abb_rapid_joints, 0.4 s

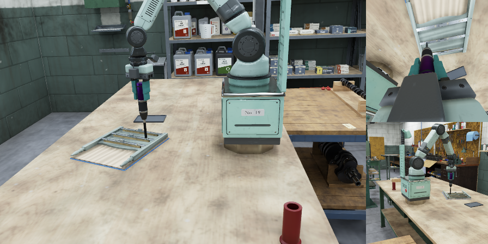R joints 7 29 16 120 -15 32 -50, 405 15 963, 0 0 -100, 94 -35 0, 34. Camera 81 1213 1284, 13 -93 -33, -99 -12 -5
MoveAbsJ [6.9,29.3,16.0,120.2,-14.5,32.3,-50.3], vmax, fine, tool0;
g_MoveTo 34.0;

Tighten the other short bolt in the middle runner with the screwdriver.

MoveAbsJ [6.7,29.9,15.8,120.3,-14.8,31.7,-50.0], vmax, fine, tool0;
g_MoveTo 0.2;
